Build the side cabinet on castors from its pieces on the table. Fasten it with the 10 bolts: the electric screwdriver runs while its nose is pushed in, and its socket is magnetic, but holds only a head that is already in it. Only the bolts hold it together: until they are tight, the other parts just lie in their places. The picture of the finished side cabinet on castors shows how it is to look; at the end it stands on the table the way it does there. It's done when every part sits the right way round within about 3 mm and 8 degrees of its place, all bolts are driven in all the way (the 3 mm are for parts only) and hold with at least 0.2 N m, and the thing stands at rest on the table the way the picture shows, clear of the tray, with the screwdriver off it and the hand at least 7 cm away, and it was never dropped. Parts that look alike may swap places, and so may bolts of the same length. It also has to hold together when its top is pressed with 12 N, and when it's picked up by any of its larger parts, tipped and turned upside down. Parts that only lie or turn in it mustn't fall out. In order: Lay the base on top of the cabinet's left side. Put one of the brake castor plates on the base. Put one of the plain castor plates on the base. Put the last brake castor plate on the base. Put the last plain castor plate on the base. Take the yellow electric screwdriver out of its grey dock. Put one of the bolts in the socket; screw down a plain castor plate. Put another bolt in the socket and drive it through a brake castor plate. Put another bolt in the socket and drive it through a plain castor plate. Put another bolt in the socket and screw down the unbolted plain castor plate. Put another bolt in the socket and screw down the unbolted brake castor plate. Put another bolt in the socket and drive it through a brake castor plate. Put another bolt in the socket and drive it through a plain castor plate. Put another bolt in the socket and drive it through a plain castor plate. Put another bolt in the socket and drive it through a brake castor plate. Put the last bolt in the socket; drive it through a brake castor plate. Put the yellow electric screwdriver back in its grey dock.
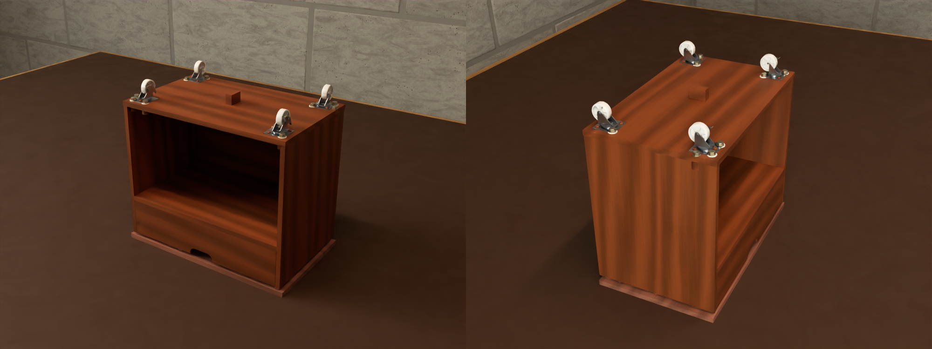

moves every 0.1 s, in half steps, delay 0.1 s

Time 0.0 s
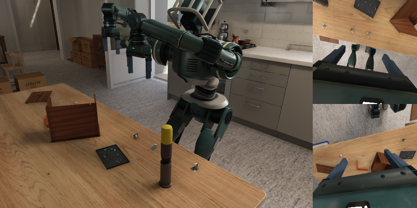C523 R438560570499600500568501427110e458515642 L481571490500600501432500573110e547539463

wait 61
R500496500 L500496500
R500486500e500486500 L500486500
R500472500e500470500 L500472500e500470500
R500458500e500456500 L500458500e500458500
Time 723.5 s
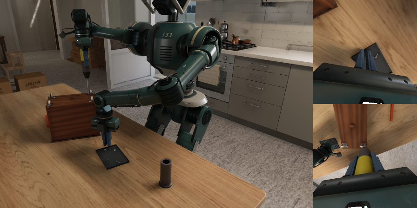C523 R415567524501600500449501586037e400532595 L446645470501600499597498474008e511570438

R498506499501502503500
hold
hold
R497506501
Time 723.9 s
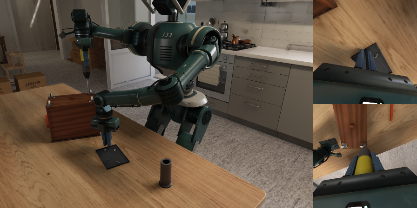C523 R415568523501600500449500586037e400532595 L446645470501600499597498474008e511570438

hold
hold
Re489574475
hold
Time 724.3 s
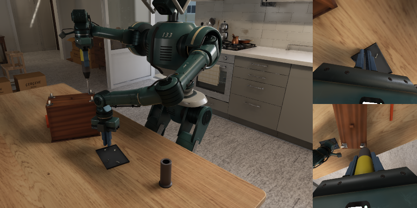C523 R415567523501600500449501586037e400532595 L446645470501600499597498474008e511570438

hold
R497506501
hold
hold
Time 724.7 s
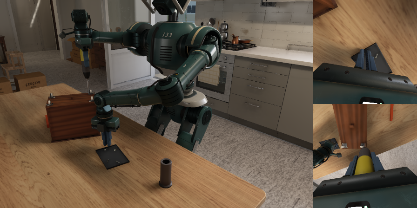C523 R415568524501600500449501586037e399541592 L446645470501600499597498474008e511570438

R498498499500500500500
hold
hold
hold
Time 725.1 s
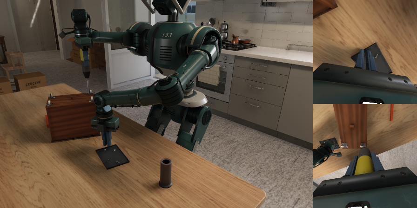C523 R415567523501600500449501586037e399541591 L446645470502600499597498474008e511570438

hold
hold
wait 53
L498500493
R498500499 L494502475
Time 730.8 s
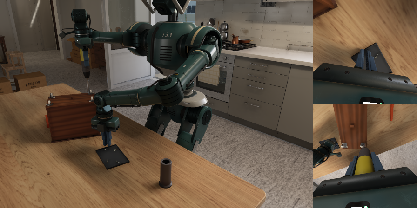C523 R415567523501600500449501586037e399541591 L446645470502600499597498474008e511570438

R498498499e501488504 L489502465
R500498500499494502500 L491504470
R500496500499492502500e503486505 L495506484
R500492500 L498512493
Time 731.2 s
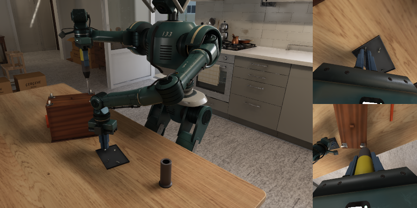C523 R415567523501600500447501585037e399539592 L444645464502600500597498474008e511569438

R500488500e501484504 L499512497
R499484502 L500508500
R499488502e502482507 L502510501
L500508500
